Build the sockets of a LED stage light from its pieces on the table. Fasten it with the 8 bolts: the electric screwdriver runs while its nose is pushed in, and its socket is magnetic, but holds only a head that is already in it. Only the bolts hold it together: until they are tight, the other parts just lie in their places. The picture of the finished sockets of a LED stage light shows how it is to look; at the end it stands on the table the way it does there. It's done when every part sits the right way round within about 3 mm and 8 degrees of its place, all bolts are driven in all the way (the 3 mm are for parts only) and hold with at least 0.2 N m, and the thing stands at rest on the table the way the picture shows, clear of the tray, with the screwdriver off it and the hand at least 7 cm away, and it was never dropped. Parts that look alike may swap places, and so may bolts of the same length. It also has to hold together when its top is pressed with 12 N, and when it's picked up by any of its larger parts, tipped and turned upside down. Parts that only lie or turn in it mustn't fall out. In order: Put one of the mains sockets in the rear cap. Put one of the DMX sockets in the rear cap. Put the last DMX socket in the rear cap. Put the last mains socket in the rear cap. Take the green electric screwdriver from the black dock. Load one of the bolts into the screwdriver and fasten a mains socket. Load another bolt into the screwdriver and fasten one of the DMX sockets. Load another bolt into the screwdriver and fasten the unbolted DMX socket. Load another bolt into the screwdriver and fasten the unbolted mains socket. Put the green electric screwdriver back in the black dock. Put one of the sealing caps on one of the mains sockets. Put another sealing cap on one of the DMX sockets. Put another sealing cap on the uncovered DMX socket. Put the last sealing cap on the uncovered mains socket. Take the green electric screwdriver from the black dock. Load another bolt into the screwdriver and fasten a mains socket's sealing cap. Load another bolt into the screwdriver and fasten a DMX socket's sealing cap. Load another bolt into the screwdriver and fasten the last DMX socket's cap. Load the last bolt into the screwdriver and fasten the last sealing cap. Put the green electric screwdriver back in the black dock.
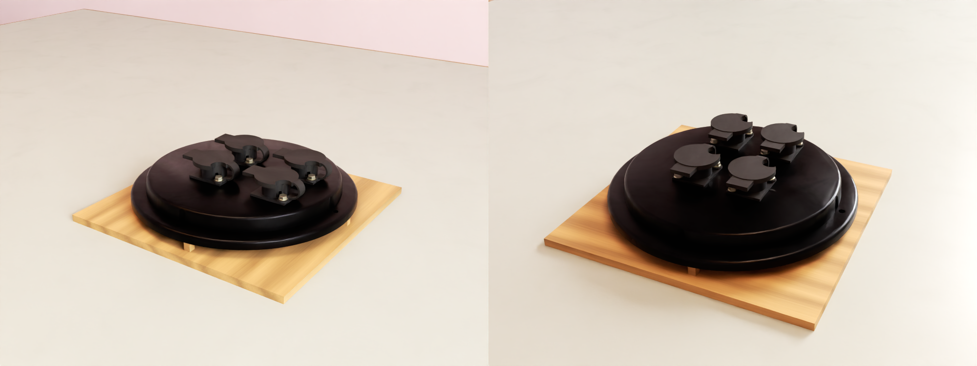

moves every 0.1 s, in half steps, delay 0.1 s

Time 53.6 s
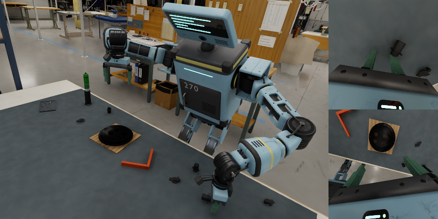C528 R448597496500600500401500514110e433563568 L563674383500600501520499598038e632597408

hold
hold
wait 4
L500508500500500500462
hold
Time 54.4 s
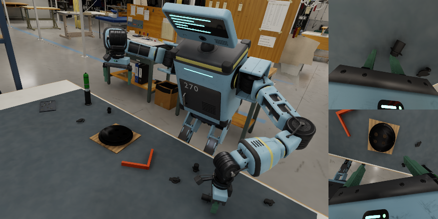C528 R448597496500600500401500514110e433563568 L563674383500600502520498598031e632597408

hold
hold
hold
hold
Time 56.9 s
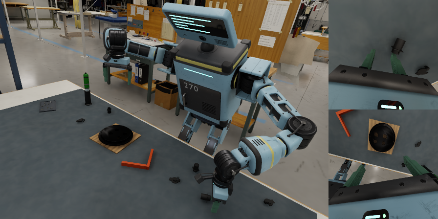C528 R448597495500600500401500514110e433563568 L563669383500600501520499598044e633595408

L504436498
L506440503
L504456504
L504472501
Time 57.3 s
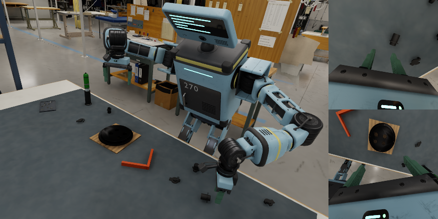C528 R448597496500600500401500514110e433563568 L564657383500600501520499598044e636590408

hold
L500498500
hold
hold
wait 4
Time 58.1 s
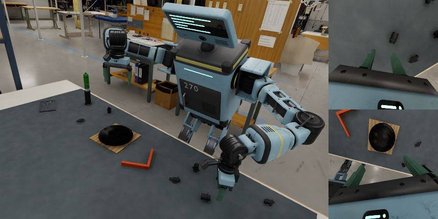C528 R448597495500600500401500514110e433563568 L564655383500600501520499598044e636590408

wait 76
L497498506
L491498513
L484500521
L480502528
L477502534e487498496
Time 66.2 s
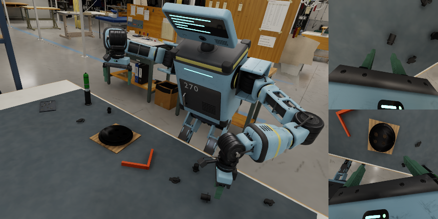C528 R448597495500600500401500514110e433563568 L562655386500600501520499598044e635590408

L476500535
L479500529
L485498522
L492498512
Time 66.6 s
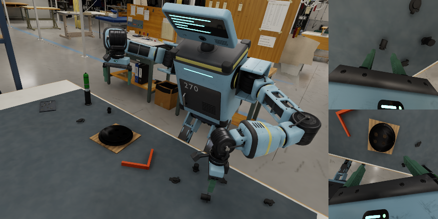C528 R448597496500600500401500515110e433563568 L557655393500600501520499598044e632590407

hold
L500500500
hold
hold
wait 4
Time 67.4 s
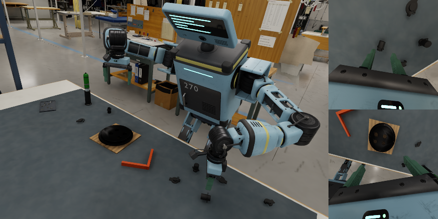C528 R448597495500600500401500514110e433563568 L556655394500600501520499598044e632590407

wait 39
L500500500500500500494
L499508499500502500500
L497520497500506500500
L494534497500510500500
L491544498500512500500
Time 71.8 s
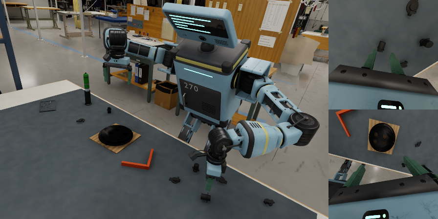C528 R448597495500600500401500514110e433563568 L556658394500600501523499597038e631592407

L493552496500512500500
L496556499499512501500
L497548500
L500538500
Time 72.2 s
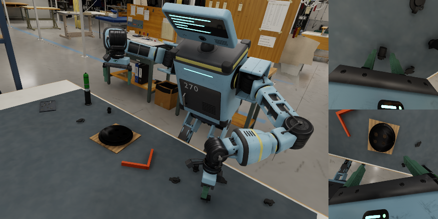C528 R448597495500600500401500514110e433563568 L555670393500600501532499595038e628597408

L500526500500500500500
L501516499
L500508497e496496499
hold
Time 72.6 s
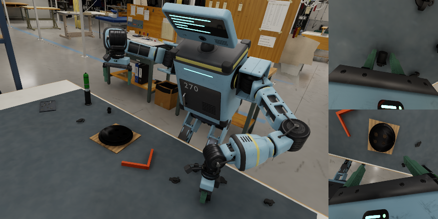C528 R448597495500600500401500514110e433563568 L555675393500600501532499595038e627598408

hold
hold
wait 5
L500500500500500500462
hold
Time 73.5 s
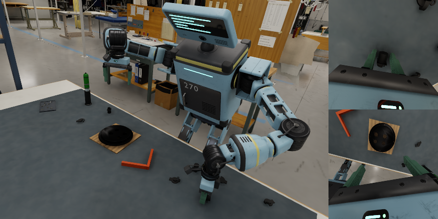C528 R448597495500600500401500514110e433563568 L555675393500600501532499595037e627598408

hold
hold
hold
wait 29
R500500500500500500460 L500496500
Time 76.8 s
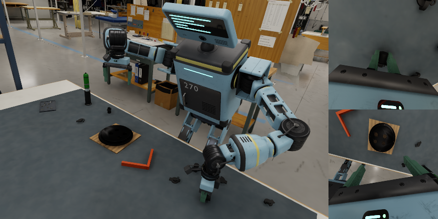C528 R448597495500600500401500514110e433563568 L555675393500600501532499595022e627598408

R500500500500500500460 L500490500
R501500499500500500460 L499478499
R503502497499500499460 L497462500
R512506490497502494460 L496446504501496499500
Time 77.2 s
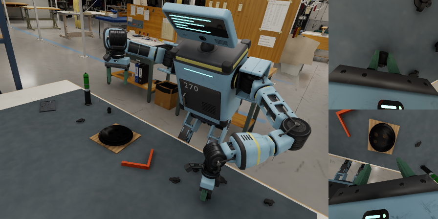C528 R448597495500600500401500515058e433563568 L554670393500600500532500595022e628596407

R525508479492504490470 L492434509504486498500
R537512463488506486500 L484434518508472500500
R550520445484508480500 L470440530513456501500
R561526434482512473500 L456450539520438499500e469488493
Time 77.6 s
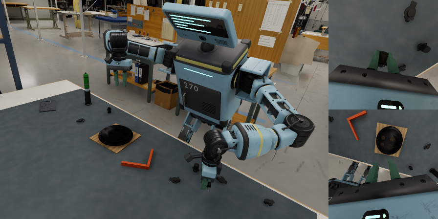C528 R456600487511599491402512518028e433566565 L550656397499600506511494599022e627592406

R566528428480512468500 L446460548525424496500
R570526426477512468500e499524472 L442466555528416490500
R573524426479512467500 L440468559529412486500e453502498
R573522426479512467500 L443468559529412483500
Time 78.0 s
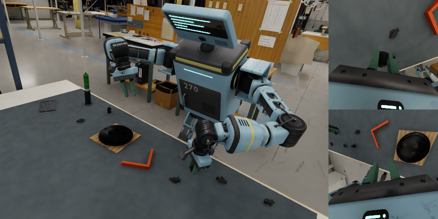C528 R472606471532591475411538524028e433571558 L538648409497597525451477584022e617592405

R573524426479512467500 L442468555530414479500
R572532430482510467500 L443478556533416473500
R566530433483508471500 L439472552533416470500e452498502
R558532442488506478500 L440470554533418467500
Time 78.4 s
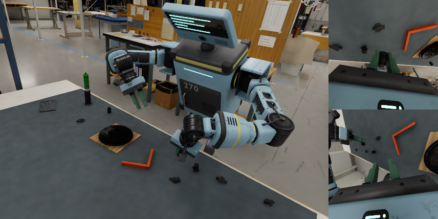C528 R487612455550577460424561523028e434580549 L525641421493590544407478530022e606592406

R552532455491504483500 L443466554534420463500
R540528468495504490500 L443464554534424460500
R526524480498502496500 L443466556533430457500
R515514489 L449474553529442459500
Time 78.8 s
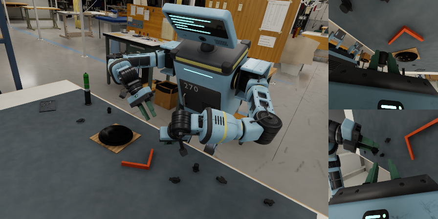C528 R496618448555571456430568523028e436586543 L512633434489579560405508471022e595592408

R507506495 L458484543525454466500e464496510
R501502499 L472494534517468475500
L484500523509482487500
L492506515505492494500
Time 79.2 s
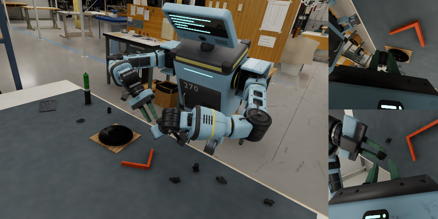C528 R497619447555571456430568522028e436587542 L505631441488573567418531451022e589592409

hold
hold
hold
hold
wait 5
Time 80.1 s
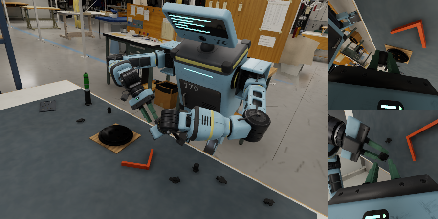C528 R497619447555571456430568522028e436587542 L505632442488572568419532451022e589593410

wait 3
R501502499
R506506497
R508512494
R509514490
R512516487
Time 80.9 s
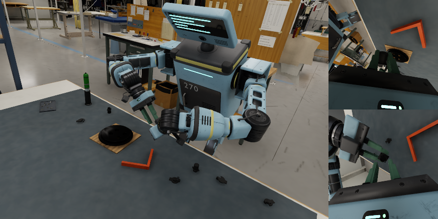C528 R499621446555571456430568522028e437588540 L505632442488572568419532451022e589593410

R512518487
R509516490
R505510494e502496491
R503504497
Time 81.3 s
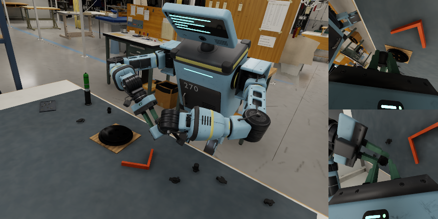C528 R501624444555571456430568522028e438589538 L505632442488572568419532451022e589593410

hold
R500500500501500501500
hold
hold
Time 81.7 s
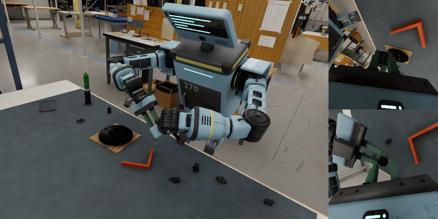C528 R501624443555572457430567523028e438588537 L505632442488572568419532451022e589593410

R500502500
R503504497
R504508496
R504508496
R505508494
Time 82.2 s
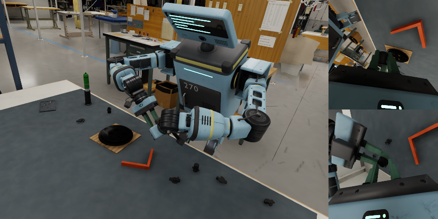C528 R501626443555572457430567523028e438589536 L505632442488572568419532451022e589593410

R507508495
R507508495
R506508497
R500500500 L500500500
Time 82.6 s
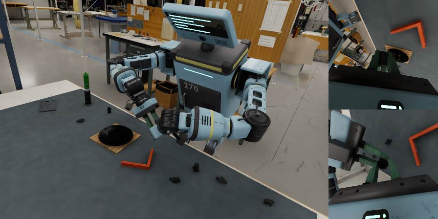C528 R503627442555572457430567523028e439589535 L505632442488572568419532451022e589593409

hold
hold
hold
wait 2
R500500500500500500471
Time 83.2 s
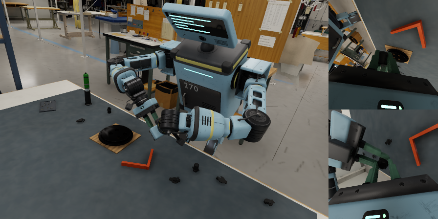C528 R503627442555572457430567523028e439589535 L505632442488572568419532451022e589593410

hold
hold
hold
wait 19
L500500500500500500514
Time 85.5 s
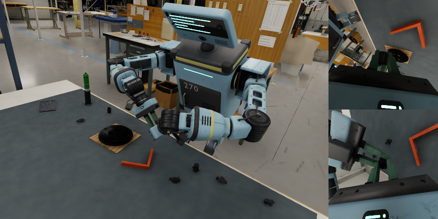C528 R503627442555572457430568523021e439589535 L505632442488572568419532451022e589593410

hold
hold
R500500500
L501496496
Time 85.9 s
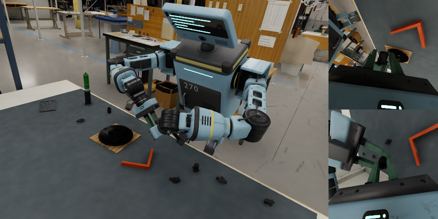C528 R503627442555572457430567523021e439589535 L505632442488572568419532451036e589593410

L501490490
L505482483499502501500
L513476474496506504500
R499500501 L524470468491512510500
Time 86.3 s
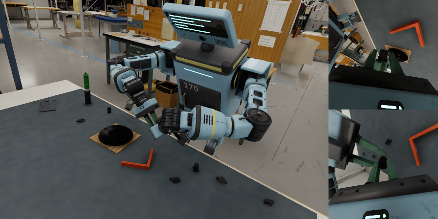C528 R503627442555572457430567523021e439589535 L506628438488573567418530452036e590591409

R496500502499498501500 L535466462485522516500
R490502508499498504500 L546466458478532521500
R475508518500496508500 L555472461473542527500
R458514532502492515500 L562476465472548528500
